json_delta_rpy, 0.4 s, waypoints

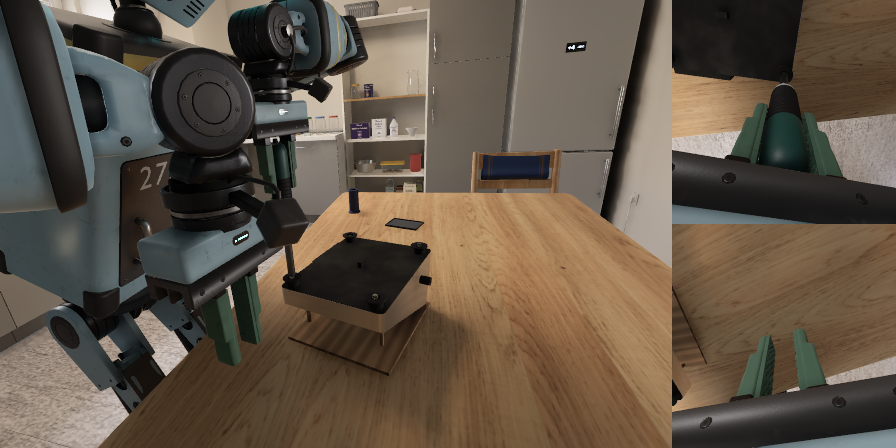R 395 -306 216, 0 0 -100, -18 -98 0, 20. L 331 -47 306, 0 -1 -100, -35 -94 1, 33. Base. Camera 566 -530 419, -27 90 -34, 96 27 -7

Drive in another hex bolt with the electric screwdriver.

{"right": {"position": {"x": 0.1, "y": 0.0, "z": 0.0}}, "left": {"position": {"x": 0.0, "y": -1.1, "z": -3.4}, "rotation": {"roll": 0.2, "pitch": -0.1, "yaw": 0.0}, "grip": 0.21}, "base": {"forward": 0.0, "left": 0.2, "turn_left": 0.0}}
